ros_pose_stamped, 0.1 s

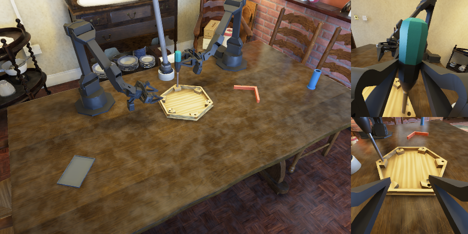R 285 -186 867, 5 87 -49, 100 -6 -1, 66. L 180 -10 954, 0 -100 -5, -100 0 3, 34. Camera 1238 -594 1619, -66 35 -66, 47 88 0
right_pose: {position: {x: 0.2850, y: -0.1856, z: 0.8666}, orientation: {x: -0.630, y: -0.589, z: -0.365, w: 0.351}}
right_gripper: {position: 0.0660}
left_pose: {position: {x: 0.1796, y: -0.0096, z: 0.9539}, orientation: {x: 0.522, y: -0.503, z: 0.480, w: 0.495}}
left_gripper: {position: 0.0343}

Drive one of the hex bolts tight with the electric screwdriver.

right_pose: {position: {x: 0.2850, y: -0.1856, z: 0.8666}, orientation: {x: -0.629, y: -0.590, z: -0.365, w: 0.351}}
right_gripper: {position: 0.0655}
left_pose: {position: {x: 0.1790, y: -0.0102, z: 0.9521}, orientation: {x: 0.524, y: -0.507, z: 0.475, w: 0.493}}
left_gripper: {position: 0.0235}
